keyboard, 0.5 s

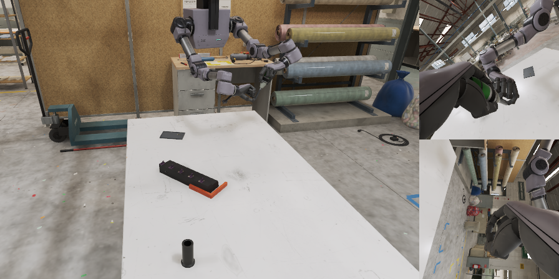R 281 559 1633, 84 51 -18, 34 -24 91, 0, tips 14 40 108, 21 50 109, 5 44 66, -12 42 58, -27 39 53. L 323 452 1655, -36 92 -13, 85 38 36, 28, tips 15 -25 124, 22 -67 125, 5 -67 125, -12 -43 56, -28 -40 51. Base. Camera 831, 1 45 89, 100 -2 0

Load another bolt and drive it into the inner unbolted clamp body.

L> d1 f2 w1 i2 q3 x15
